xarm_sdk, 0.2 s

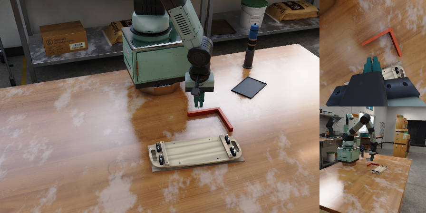R 317 55 863, -13 11 -99, 35 94 6, 6. Camera 1178 -361 1541, -77 24 -59, 30 95 0
arm.set_servo_cartesian([316.8, 55.2, 862.8, 176.8, -9.2, 160.1])
arm.set_gripper_position(56)

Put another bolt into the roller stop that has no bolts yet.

arm.set_servo_cartesian([332.4, 23.6, 860.0, 178.6, -1.0, 155.9])
arm.set_gripper_position(35)
